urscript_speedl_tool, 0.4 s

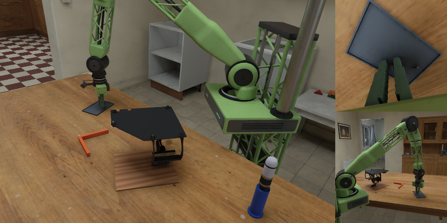R -316 634 1168, 0 100 0, -39 0 92, 13. Base. Camera 643, 3 48 88, 100 -5 0

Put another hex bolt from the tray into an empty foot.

speedl(in_tool([-0.001, -0.006, 0.023, 0.00, 0.00, 0.00]), a=5)
rq_move(224)
set_base([0.000, 0.000, 0.000])
